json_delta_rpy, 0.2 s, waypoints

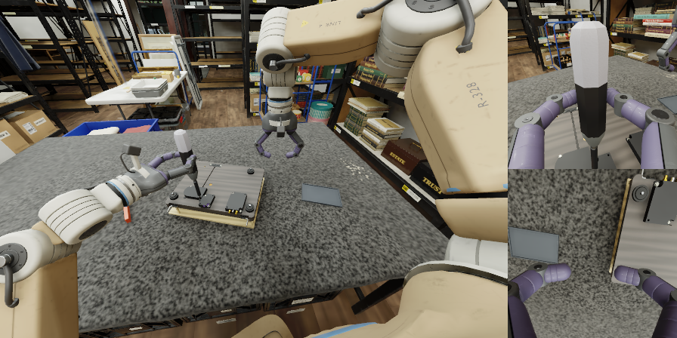R 451 -305 970, -5 -5 -100, 56 82 -7, 44, tips 0 -30 130, 0 30 130. L 529 -53 1008, 57 -81 -11, -81 -58 2, 25, tips 0 21 145, 0 -21 146. Base. Head -28 39. Camera 110 -41 1273, 69 -36 -63, -46 -89 0

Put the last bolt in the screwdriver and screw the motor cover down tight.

{"right": {"position": {"x": 8.4, "y": 1.9, "z": 14.0}, "rotation": {"roll": 3.0, "pitch": -1.4, "yaw": -17.3}, "grip": 0.34, "index": {"index_x": 0.0, "index_y": -0.3, "index_z": -0.1}}, "left": {"position": {"x": -0.1, "y": 0.0, "z": 0.8}, "rotation": {"roll": -0.1, "pitch": 0.0, "yaw": 0.0}, "grip": 0.08, "thumb": {"thumb_x": 0.0, "thumb_y": -29.6, "thumb_z": -14.3}, "index": {"index_x": 0.0, "index_y": 43.5, "index_z": -27.2}}}
